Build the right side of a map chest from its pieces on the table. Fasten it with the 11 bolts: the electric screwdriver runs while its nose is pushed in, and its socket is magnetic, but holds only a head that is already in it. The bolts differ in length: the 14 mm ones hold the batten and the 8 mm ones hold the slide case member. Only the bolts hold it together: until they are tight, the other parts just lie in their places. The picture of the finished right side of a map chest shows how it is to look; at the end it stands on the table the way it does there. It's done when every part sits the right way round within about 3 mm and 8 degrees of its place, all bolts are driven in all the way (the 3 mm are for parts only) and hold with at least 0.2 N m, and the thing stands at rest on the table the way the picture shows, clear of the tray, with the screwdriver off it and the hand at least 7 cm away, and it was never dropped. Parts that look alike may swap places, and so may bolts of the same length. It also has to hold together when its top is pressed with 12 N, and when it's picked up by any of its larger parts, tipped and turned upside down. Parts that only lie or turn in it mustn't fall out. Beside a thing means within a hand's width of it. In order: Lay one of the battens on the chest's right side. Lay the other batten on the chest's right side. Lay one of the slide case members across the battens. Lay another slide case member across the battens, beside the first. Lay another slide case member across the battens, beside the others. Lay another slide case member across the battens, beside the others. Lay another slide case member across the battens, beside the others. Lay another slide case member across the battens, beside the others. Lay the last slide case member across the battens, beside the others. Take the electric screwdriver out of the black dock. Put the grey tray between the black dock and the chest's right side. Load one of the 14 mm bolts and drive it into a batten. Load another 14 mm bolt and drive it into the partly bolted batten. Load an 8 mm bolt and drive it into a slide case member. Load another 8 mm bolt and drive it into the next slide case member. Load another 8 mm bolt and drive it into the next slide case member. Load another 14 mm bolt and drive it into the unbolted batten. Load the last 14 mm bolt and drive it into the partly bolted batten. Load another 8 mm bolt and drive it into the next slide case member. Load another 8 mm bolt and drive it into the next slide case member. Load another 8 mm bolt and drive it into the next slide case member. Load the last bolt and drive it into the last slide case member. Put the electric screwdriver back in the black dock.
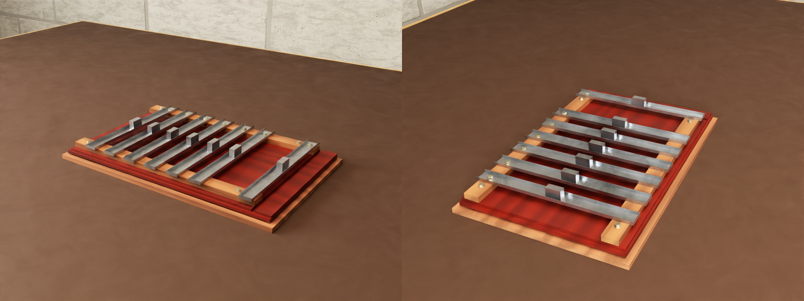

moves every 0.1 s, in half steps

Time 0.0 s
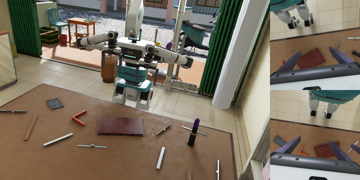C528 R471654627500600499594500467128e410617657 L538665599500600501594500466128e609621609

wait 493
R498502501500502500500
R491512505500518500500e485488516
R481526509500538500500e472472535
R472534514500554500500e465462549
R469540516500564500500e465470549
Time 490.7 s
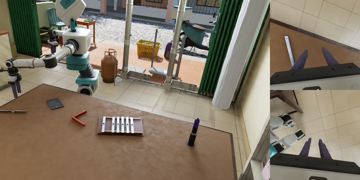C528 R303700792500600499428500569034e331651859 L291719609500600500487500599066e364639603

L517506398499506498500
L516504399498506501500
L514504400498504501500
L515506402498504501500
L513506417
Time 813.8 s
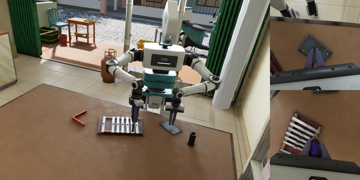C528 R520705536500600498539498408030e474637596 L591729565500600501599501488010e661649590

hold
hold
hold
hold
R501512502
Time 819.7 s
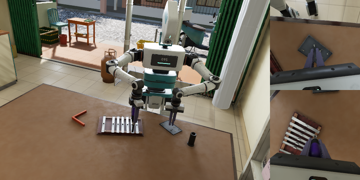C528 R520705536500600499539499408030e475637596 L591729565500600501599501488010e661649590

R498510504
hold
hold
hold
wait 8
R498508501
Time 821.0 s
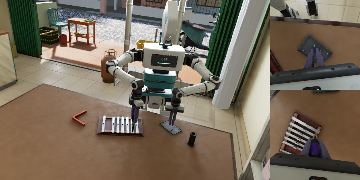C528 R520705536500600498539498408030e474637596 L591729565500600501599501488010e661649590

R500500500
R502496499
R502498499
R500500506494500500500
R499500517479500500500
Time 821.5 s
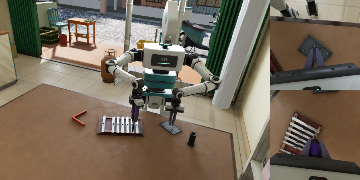C528 R520704537499600495539496408030e474636597 L591729564500600501599501488010e661649590

R498500528468500496500
R497502530465500496500
R497502527466500498500
R498502525469502498500
R500498521477500498500
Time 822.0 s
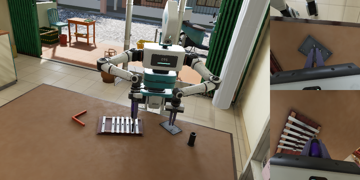C528 R519706545501593462539465415030e457639610 L591729564500600501599501488010e661649590

R502490511489500499500
R502482506
R500476506
R500468506
R498458504
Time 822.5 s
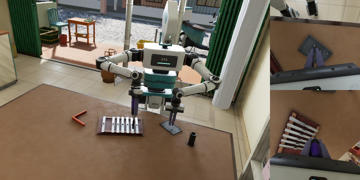C528 R520699547502592460538462416030e455637612 L591729564500600501599500488010e661649590

R498462501
hold
hold
R500500500
hold
R500498500
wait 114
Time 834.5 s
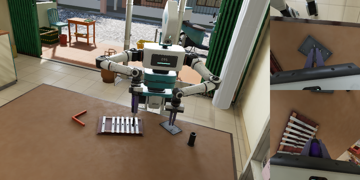C528 R519696546502592460538463416030e455635612 L591729564500600501599500488010e661649590

L501502504
L501504510
L501508513
L501512510
L501514507
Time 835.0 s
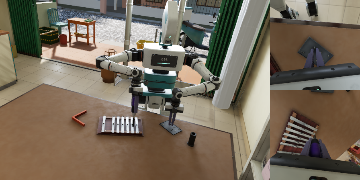C528 R519696546502592460538462416030e455635612 L591731567500600501599500488010e661650590

L500514503
L500512500
L500506500
hold
L500500500500500500497
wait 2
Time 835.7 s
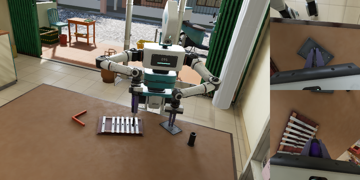C528 R519696546502592460538462416030e455635612 L591733567500600501599500488010e661651591

L500500500500500500508
L498500501500500500497
hold
hold
hold
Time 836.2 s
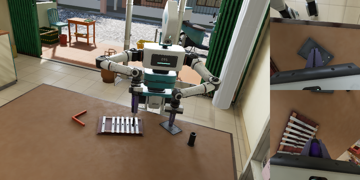C528 R519696546502592460538463416030e455635612 L591733567500600501599500488002e661651591

hold
hold
hold
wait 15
R501486502502502499500 L500490500
R503468500502504496500 L500474500
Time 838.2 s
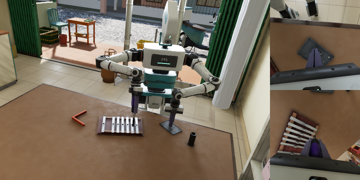C528 R520695547502592460538463415030e455635612 L591733567500600501599500488002e661650591

R514464507505518488500 L500456500500494503500
R527472513510538475500 L497446500500486506500
R539480517515550466500 L493454498502474511500
R543486519517554464500e508498491 L487476498504460517500
R543488519518554466500 L485490495506452522500
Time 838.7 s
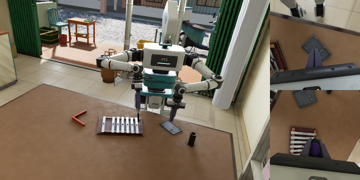C528 R527689550511594468497468405030e456634610 L590722566491600501599509508002e666647592

R543488519522554468500 L485494495508450525500
R541490520523554469500 L485494495510450523500
R541492520523554469500 L486496496513452524500
R540490521525554471500 L486494496514452525500
R540488521529554472500 L486494493515452524500
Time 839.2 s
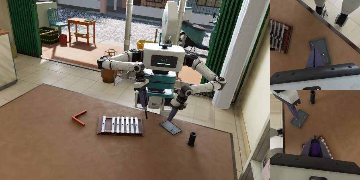C528 R538686555525594478448494415030e458636608 L586720565471596501583525549002e674652597

R540490521530554474500 L486494493517454522500
R540490518532554475500 L486494493520456523500e520510520
R541490520534554478500 L486492496522456523500
R543490519534554478500 L488492495525456523500
R543490519535552480500 L486494496527458525500
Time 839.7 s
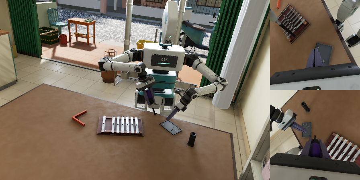C528 R549684560539592490416531455030e461638606 L582718564450587501548526584002e680656603

R543490519538552480500 L486492496528458523500
R541504517532542485500 L487492498528462520500
R539522511523528490500 L489492496526466520500
R532530504512516495500 L492494497523472517500
R523528502 L493496495519480513500
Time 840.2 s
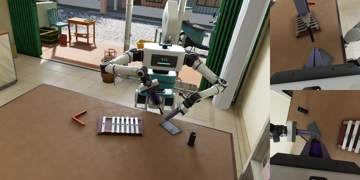C528 R561686564549587499413549500030e465641603 L579716562433575501510507599002e683661608

R511516501 L495496497512488508500
R503504500
hold
R498498501502500499500
hold
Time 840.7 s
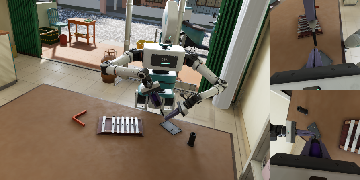C528 R563689564550587499413550501030e465643603 L578716562430571502502500600002e683661608

hold
hold
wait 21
R502500496
R503500492
R503502492
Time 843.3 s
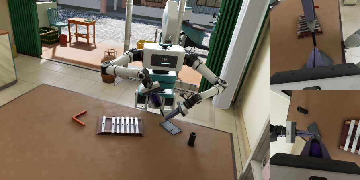C528 R563689563550587499413550501030e466643603 L578716562430571502502500600002e683661608

R505504493
R505506496
R503506497497496500500
R502504499487478501500
R502502499476462500500
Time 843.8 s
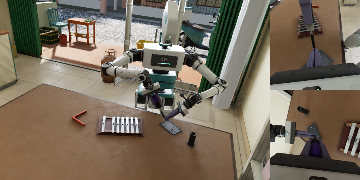C528 R564691562550587499413550493030e467644602 L578716562430571502502500600002e683661608

R500502500473454500500
R498502501473452500500 L500498500
R500500506473454500500
R502498506472454501500
R504498505473452502500 L500498500
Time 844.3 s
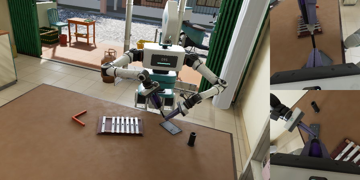C528 R564691562550586498427541445030e467645602 L578716562430571502502500600002e683661608

R504498502474452501500e505494496
R504498499473454500500
R502498496473454500500
R500500497472452501500
R497500497474458501500
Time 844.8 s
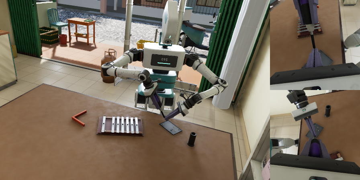C528 R564691562550587499461521410030e468645602 L578716562430571501502500600002e683661608

R498500501486476499500
R500500503500498500500
R501500502518532500500
R501500502534560500500
R500500500541570499500
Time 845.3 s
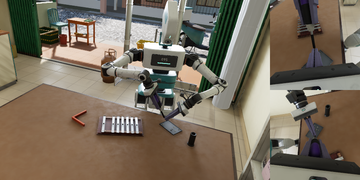C528 R564691562550587498450527418030e467645602 L578716562430571502502500600002e683661608

R500500500541570499500
R502500499541570499500
R502500499541572499500
R499500498541572499500
R499500498537562500500
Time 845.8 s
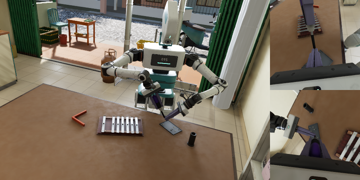C528 R565691562550586499415549482030e467644602 L578716562430571501502500600002e683661608

R500500500516526500500
R500498500496494501500
R498498501
R497496500497496500500
hold
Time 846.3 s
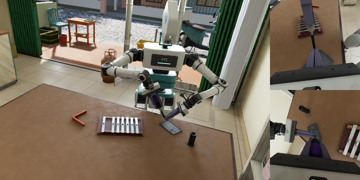C528 R564691562550586499414550492030e467644602 L578716562430571501502500600002e683661608

hold
hold
hold
hold
hold
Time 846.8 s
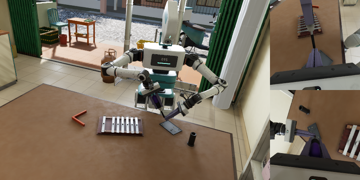C528 R564691562550586499414550491030e467644602 L578716562430571502502500600002e683661608

R498498501
R498496501
hold
hold
hold
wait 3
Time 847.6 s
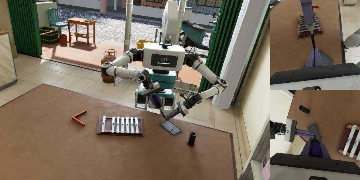C528 R564691562550586499414550491030e467644602 L578716562430571502502500600002e683661608

R500500500506508500500
R498500501508516501500
R500500503497496500500
R501502502482468500500e500496500
R502502499474456501500
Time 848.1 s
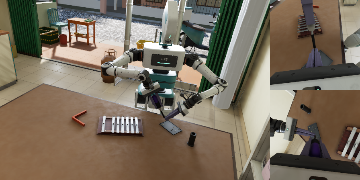C528 R564691562550587499415549480030e467644602 L578716562430571502502500600002e683661609

R502500496473454500500
R502500499473452500500
R503496500472452501500
R504496502472454501500
R504496505473454500500
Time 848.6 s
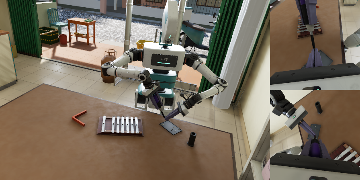C528 R565691562550587498434537434030e467644602 L578716562430571502502500600002e683661609

R501498504474452501500
R498500504474452501500
R497502503473454500500
R496502501473456500500
R499500498483470502500
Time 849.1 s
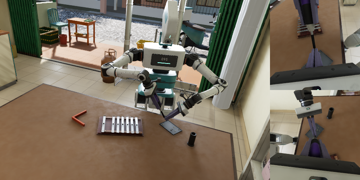C528 R564691563551586498469516406030e467646603 L578716562430571502503500600002e683661608

R503500497497492503500
R503500497517526501500
R499500498533556501500
R498500501540570500500
R500500500540572500500
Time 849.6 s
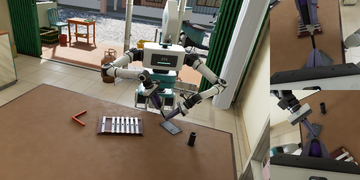C528 R565691562551586499437536432030e467645602 L578716562430572502502500600002e683661608

R500500500541570501500
R500500500543570500500e499488498
R498500501541572499500
R498498501538566498500
R498498501521534500500 L500500500501498502500
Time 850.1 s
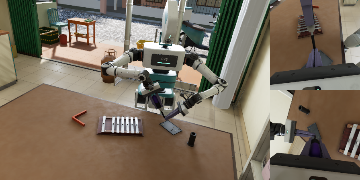C528 R564691562551586499414550497030e467644602 L578715562430571502502500600002e683661608

R500498500500498500500
R501498502493488501500
hold
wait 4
R498498501
R497496500
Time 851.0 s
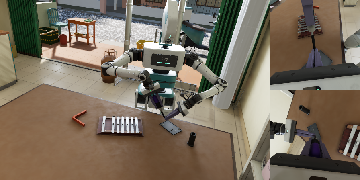C528 R565691562550586498414550491030e467643602 L578715562429571502502500600002e683661609

hold
hold
R498498501
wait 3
R500500500
R501504502
R501504502
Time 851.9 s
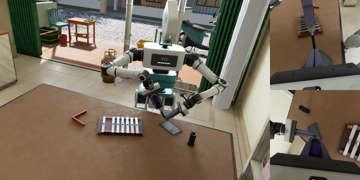C528 R565692562550586498414550491030e467644602 L578716562429571502502500600002e683661609

hold
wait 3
L500498500500500500510
hold
hold
hold
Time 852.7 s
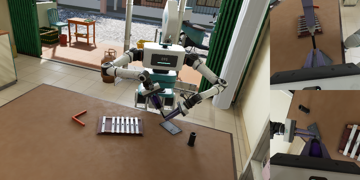C528 R565692562550587499414550491030e467644602 L578716562430571502502500600012e683661609

hold
hold
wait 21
R497494500
R489478499 L501498502
R476468497497494503500 L503496500
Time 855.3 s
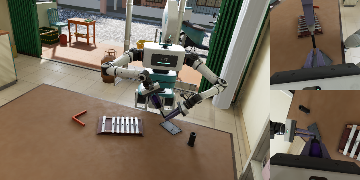C528 R564690562550586499414550491030e466643602 L578716562430571502502500600012e683661609

R460474487488476508500 L507494499
R446484475479460513500 L513496499500500497500
R441496469475448517500 L521504503504496486500
R440502467473442518500 L528512505507490475500
R440506467475440519500 L531518502509488471500
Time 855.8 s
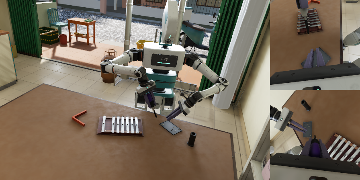C528 R550687556539592500420534450030e465639603 L583716562437578501498497600012e684658608

R437504464476438518500 L531524502509488471500
R437504464479438518500 L530524503508486469500
R437506467482438519500 L530522503507486468500
R438506469482436519500 L530520503507486468500
R439506466485434519500 L530520503505484469500
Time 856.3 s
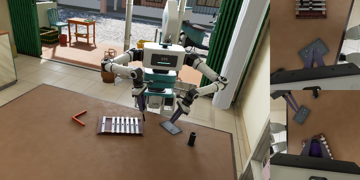C528 R532689547523597500460509409030e467636601 L591722563462592501483492598012e680653603

R440506465487434519500 L530520503505484469500
R440506465489434518500 L530518503503486470500
R440506467492434518500 L530516501502486472500
R441510469494438518500 L528514502502488475500
R448520474496444517500 L523514502502490477500
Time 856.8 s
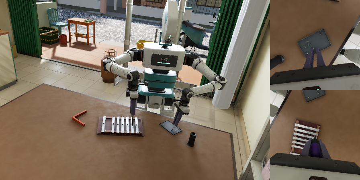C528 R515692538506600500520499402030e470634599 L599727563488599500468496595012e674651597

R459528480498456513500 L517512501500490482500
R480530489498478507500 L514508501500492484500
R495524497 L513504502501494489500
R500512500
hold
